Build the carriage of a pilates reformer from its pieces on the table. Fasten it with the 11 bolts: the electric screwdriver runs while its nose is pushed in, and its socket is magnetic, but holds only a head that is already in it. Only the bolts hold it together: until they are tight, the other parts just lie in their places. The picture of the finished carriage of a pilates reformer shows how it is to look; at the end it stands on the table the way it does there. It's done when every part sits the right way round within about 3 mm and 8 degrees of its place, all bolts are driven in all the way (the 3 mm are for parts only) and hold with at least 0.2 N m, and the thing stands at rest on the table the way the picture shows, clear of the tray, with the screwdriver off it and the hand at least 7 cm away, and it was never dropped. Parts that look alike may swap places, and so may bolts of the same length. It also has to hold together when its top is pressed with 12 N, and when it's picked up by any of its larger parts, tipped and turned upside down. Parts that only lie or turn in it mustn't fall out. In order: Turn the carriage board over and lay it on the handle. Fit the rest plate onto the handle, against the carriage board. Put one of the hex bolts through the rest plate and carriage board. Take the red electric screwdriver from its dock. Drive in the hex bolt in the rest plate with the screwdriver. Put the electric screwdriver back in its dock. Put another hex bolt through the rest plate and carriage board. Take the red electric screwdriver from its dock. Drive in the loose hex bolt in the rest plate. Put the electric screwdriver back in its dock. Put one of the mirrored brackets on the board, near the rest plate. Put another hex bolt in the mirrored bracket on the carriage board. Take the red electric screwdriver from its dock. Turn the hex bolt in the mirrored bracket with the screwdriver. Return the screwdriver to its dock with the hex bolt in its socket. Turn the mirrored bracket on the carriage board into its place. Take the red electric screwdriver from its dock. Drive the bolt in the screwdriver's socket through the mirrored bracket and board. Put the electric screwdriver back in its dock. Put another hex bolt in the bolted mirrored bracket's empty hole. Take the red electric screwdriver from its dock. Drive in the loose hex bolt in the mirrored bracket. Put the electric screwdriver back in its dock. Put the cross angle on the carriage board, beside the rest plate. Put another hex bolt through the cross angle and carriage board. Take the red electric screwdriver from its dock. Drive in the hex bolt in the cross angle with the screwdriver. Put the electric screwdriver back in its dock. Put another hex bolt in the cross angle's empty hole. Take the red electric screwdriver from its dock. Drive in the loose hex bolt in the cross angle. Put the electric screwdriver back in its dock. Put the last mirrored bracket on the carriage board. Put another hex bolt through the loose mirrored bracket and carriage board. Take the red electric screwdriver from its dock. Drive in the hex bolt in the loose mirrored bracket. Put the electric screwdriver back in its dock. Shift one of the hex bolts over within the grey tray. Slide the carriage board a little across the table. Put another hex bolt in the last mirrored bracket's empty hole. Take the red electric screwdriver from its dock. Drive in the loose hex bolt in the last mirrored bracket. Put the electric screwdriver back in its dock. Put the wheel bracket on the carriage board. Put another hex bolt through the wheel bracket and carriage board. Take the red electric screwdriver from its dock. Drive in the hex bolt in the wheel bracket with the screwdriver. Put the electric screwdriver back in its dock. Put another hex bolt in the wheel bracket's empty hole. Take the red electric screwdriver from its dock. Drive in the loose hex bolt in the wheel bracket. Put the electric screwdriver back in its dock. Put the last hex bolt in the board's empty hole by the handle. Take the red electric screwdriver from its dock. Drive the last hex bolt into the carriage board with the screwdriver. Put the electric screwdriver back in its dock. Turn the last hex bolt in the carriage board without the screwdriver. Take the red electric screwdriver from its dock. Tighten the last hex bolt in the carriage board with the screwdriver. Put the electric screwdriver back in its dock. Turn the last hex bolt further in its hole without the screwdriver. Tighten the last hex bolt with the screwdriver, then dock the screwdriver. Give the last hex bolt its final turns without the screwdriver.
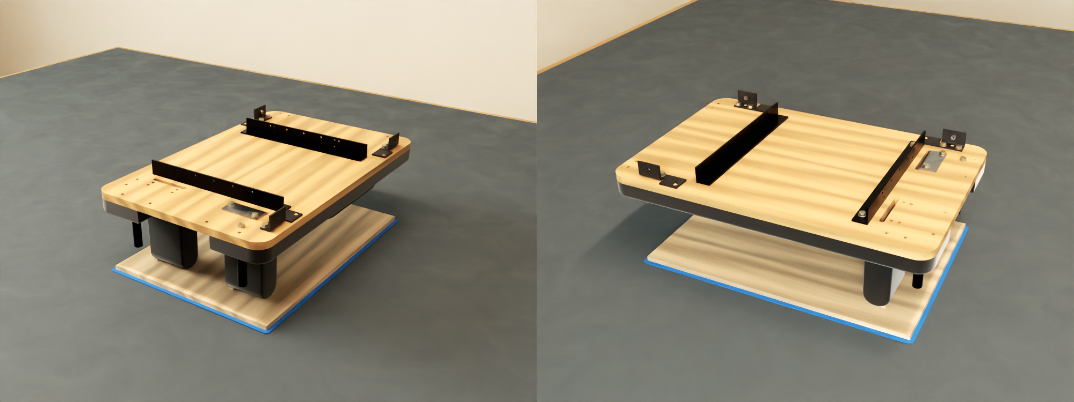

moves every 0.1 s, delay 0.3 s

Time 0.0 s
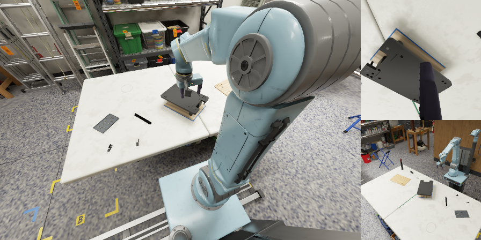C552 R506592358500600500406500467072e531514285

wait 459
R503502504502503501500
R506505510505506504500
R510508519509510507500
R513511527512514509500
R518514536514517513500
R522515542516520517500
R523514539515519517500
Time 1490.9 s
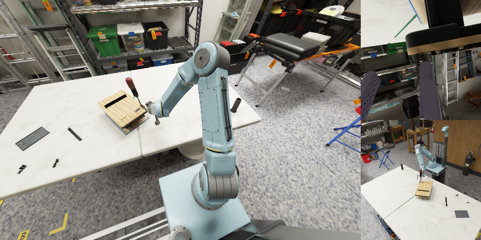C552 R447638384437554556433500426048e527545347

hold
hold
hold
hold
hold
hold
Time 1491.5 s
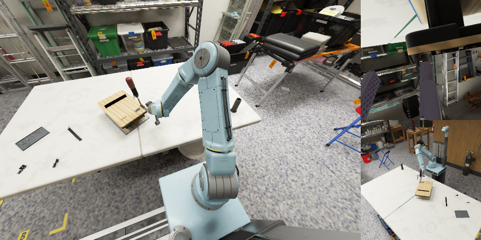C552 R447638384437554556433500426048e527545347

hold
hold
hold
hold
hold
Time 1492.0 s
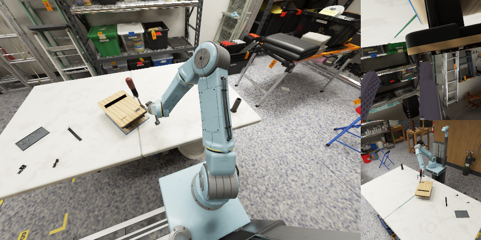C552 R447638384437554556433500426048e527545347

hold
hold
hold
hold
hold
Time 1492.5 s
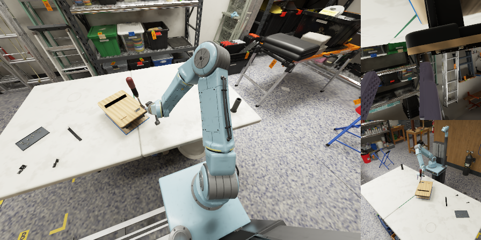C552 R447638384437554556433500426048e527545347

hold
hold
hold
hold
hold
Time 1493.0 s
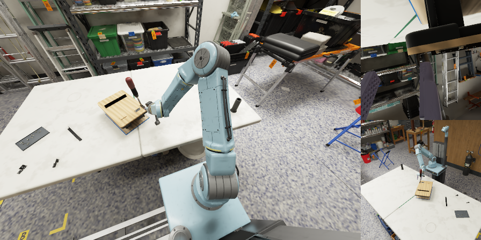C552 R447638384437554556433500426048e527545347

hold
hold
hold
hold
hold
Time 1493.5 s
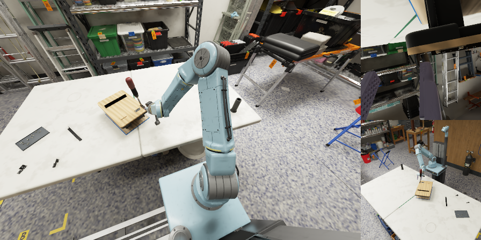C552 R447638384437554556433500426048e527545347

hold
hold
hold
hold
hold
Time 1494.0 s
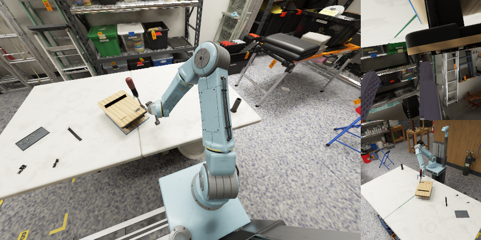C552 R447638384437554556433500426048e527545347

hold
hold
hold
hold
hold
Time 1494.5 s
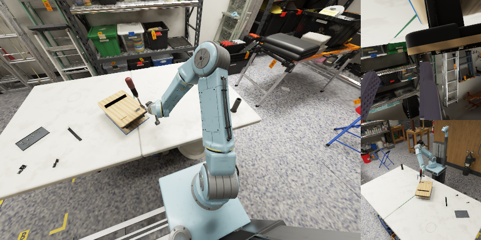C552 R447638384437554556433500426048e527545347

hold
hold
hold
hold
hold
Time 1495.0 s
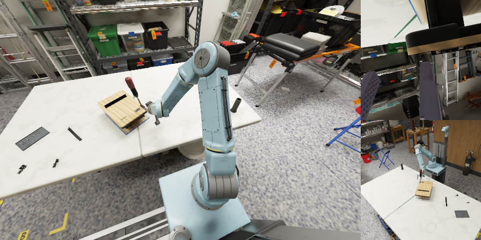C552 R447638384437554556433500426048e527545347

hold
hold
hold
hold
hold
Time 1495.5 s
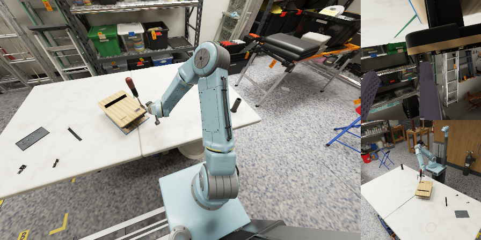C552 R447638384437554556433500426048e527545347

hold
hold
hold
hold
hold
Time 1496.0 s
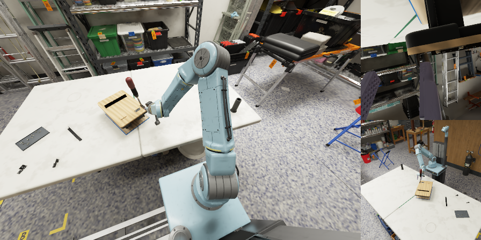C552 R447638384437554556433500426048e527545347

hold
hold
hold
hold
hold
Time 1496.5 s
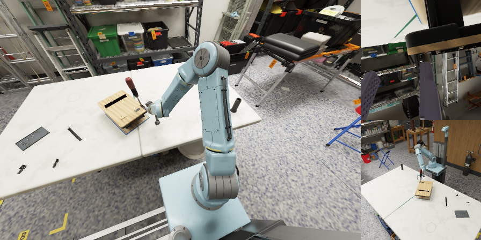C552 R447638384437554556433500426048e527545347

hold
hold
hold
hold
hold
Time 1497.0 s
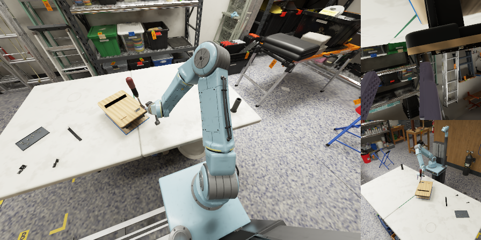C552 R447638384437554556433500426048e527545347

hold
hold
hold
hold
hold
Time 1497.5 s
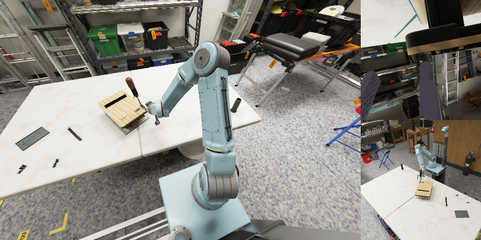C552 R447638384437554556433500426048e527545347

hold
hold
hold
hold
hold
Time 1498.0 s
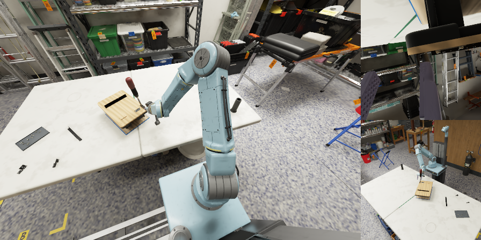C552 R447638384437554556433500426048e527545347

hold
hold
hold
hold
hold
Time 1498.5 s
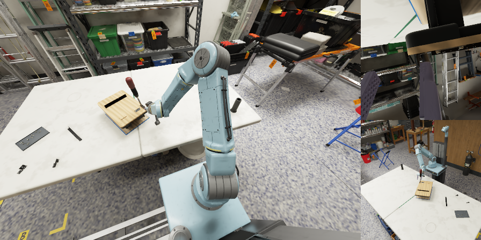C552 R447638384437554556433500426048e527545347

hold
hold
hold
hold
hold
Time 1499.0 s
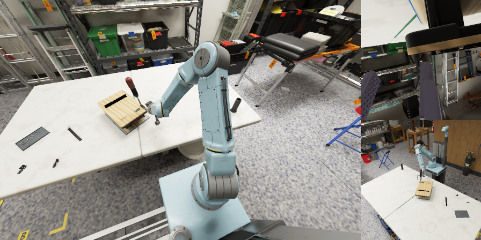C552 R447638384437554556433500426048e527545347

hold
hold
hold
hold
hold
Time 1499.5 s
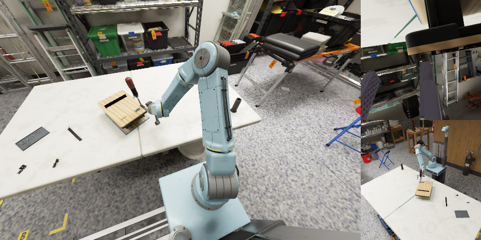C552 R447638384437554556433500426048e527545347

hold
hold
hold
hold
hold
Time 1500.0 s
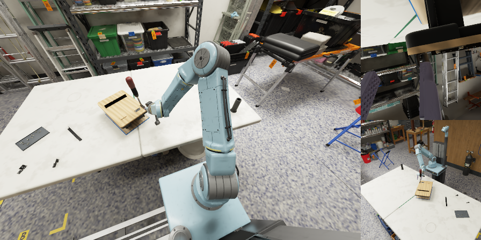C552 R447638384437554556433500426048e527545347

hold
hold
hold
hold
hold
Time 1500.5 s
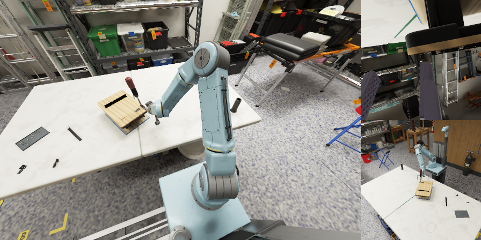C552 R447638384437554556433500426048e527545347

hold
hold
hold
hold
hold
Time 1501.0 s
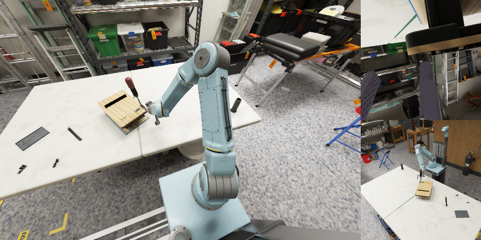C552 R447638384437554556433500426048e527545347

hold
hold
hold
hold
hold
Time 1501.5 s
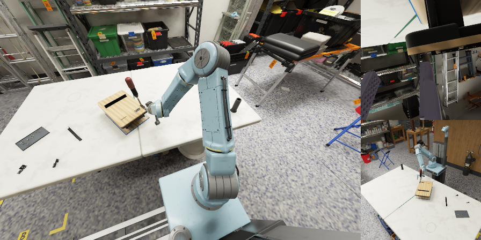C552 R447638384437554556433500426048e527545347

hold
hold
hold
R503495497
R507489494
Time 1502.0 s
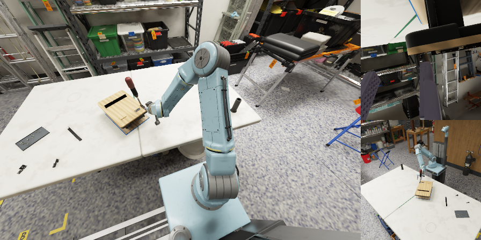C552 R447638384437554556433500426048e527545347

R511484490
R514482488
R515481487
R514480488
R513479490
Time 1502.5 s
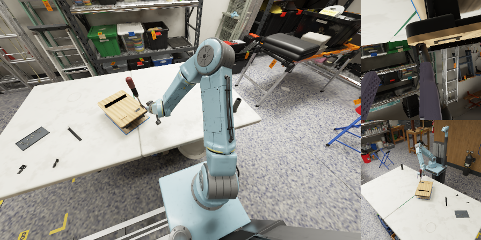C552 R450634382438554556433500426048e529541343

R512477491
R509467495
R504455499
R500449502501499498500
R497448502502498495500
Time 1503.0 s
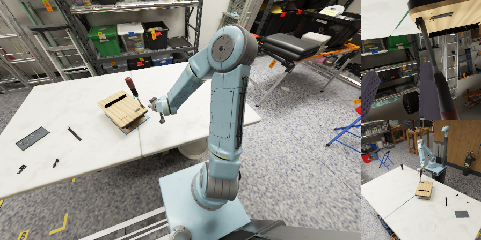C552 R458623376438554557433500426048e535530329

R496462501504496491500
R496477502506494488500
R496485502506494487500
R496485501506494487500
R496487501506494488500
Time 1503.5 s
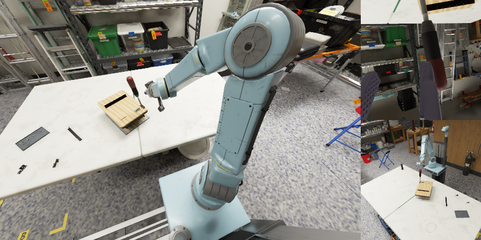C552 R458598376440557556436508424048e536519305

R497493503505495488500
R497496503505495488500
R496496502505494488500
R497496502504494489500
R497496503504494489500
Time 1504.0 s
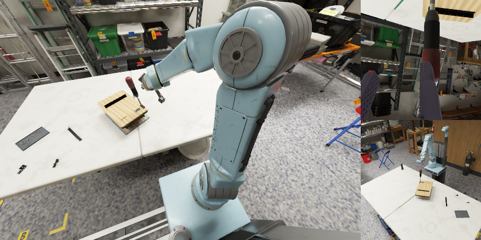C552 R456591377448564556449530419048e528516296

R495495504506490482500
R492493505508485473500
R491491507509482469500
R492490508508481469500
R493490507506481469500
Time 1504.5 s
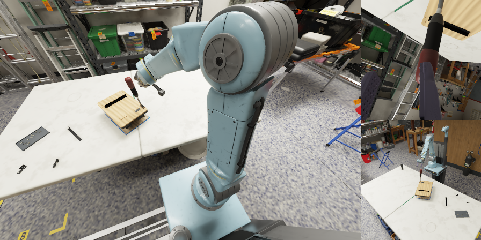C552 R454589378458571556471548417048e523517295

R492489505504480469500
R491489504503479468500
R492491505501479469500e483509520
R491490506499479469500
R492489507498479470500
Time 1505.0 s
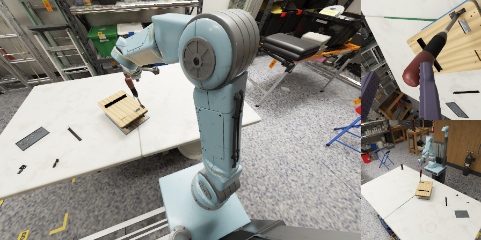C552 R449583382483582555534557425048e515519301

R492490506497480471500
R494492505496482474500
R495500504496487481500
R496508502497491488500
R498510501498495493500
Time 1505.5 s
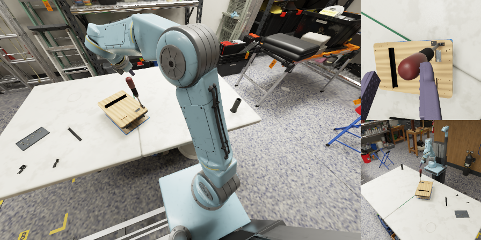C552 R444577385511585552584521449048e504526311

R499509500
R500506500
R500505501
hold
hold
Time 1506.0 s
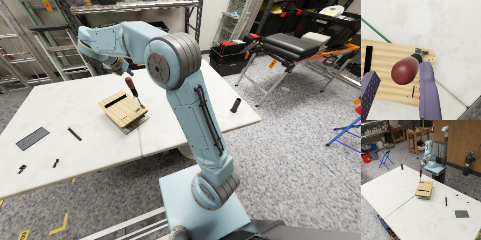C552 R442580386521584550593499462048e498530315

hold
hold
hold
hold
hold
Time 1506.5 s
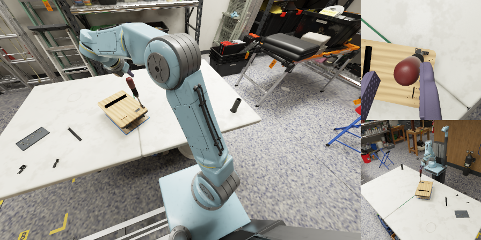C552 R442581387521584550593499462048e498530315

hold
hold
hold
hold
hold
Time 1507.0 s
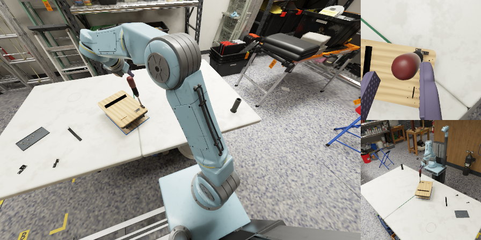C552 R442581387521584550593499462048e498530315

hold
hold
hold
hold
hold
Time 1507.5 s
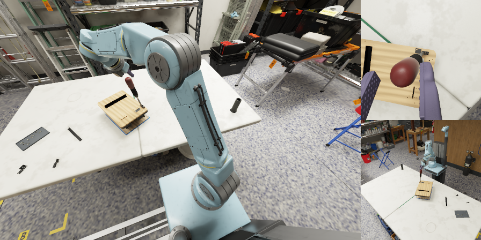C552 R442581387521584550593499462048e498530315

hold
hold
hold
hold
hold
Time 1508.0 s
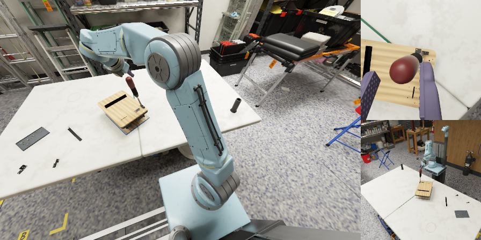C552 R442581387521584550593499462048e498530315

hold
hold
hold
hold
hold
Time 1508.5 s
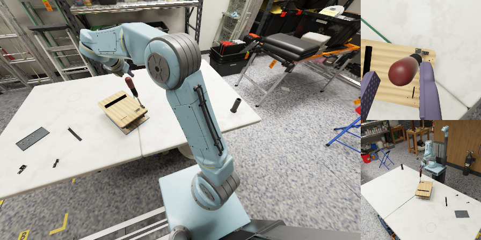C552 R442581387521584550593499462048e498530315

hold
hold
hold
hold
hold
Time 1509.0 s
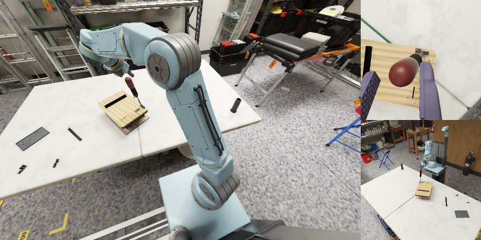C552 R442581387521584550593499462048e498530315

hold
hold
hold
hold
hold
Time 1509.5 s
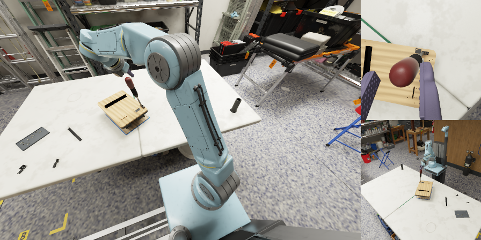C552 R442581387521584550593499462048e498530315

hold
hold
hold
hold
hold
hold
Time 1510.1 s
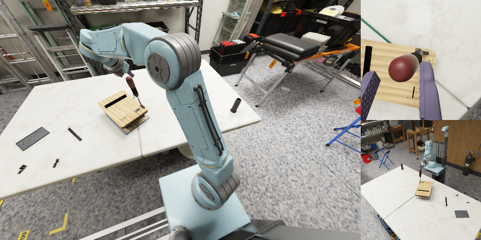C552 R442581387521584550593499462048e498530315

hold
hold
hold
hold
hold
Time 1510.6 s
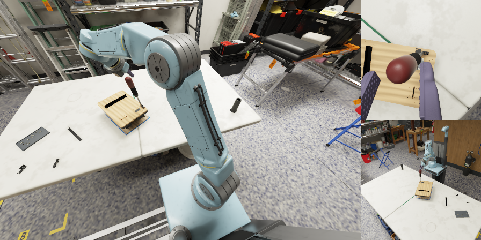C552 R442581387521584550593499462048e498530315

hold
hold
hold
hold
hold
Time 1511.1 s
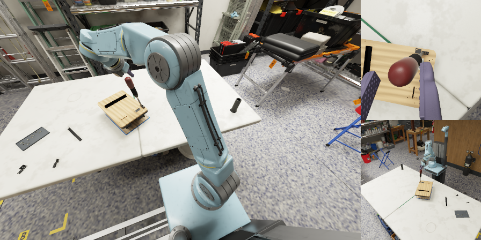C552 R442581387521584550593499462048e498530315

hold
hold
hold
hold
hold
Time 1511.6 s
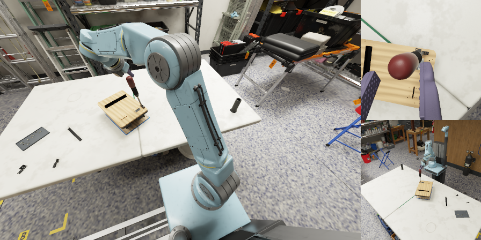C552 R442581387521584550593499462048e498530315

hold
hold
hold
hold
hold
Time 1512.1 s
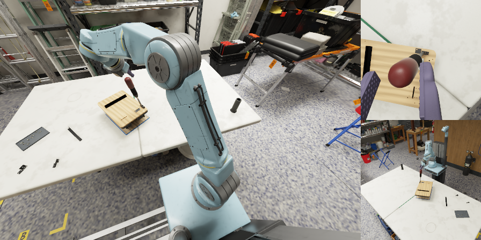C552 R442581387521584550593499462048e498530315

hold
hold
hold
hold
hold
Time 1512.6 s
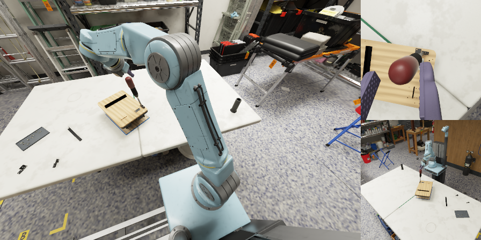C552 R442581387521584550593499462048e498530315

hold
hold
hold
hold
hold
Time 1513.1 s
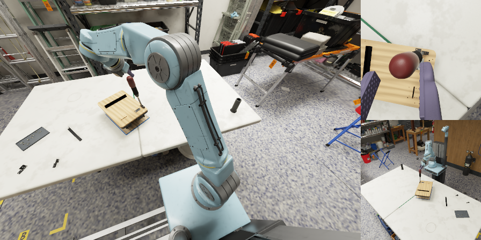C552 R442581387521584550593499462048e498530315

hold
hold
hold
hold
hold
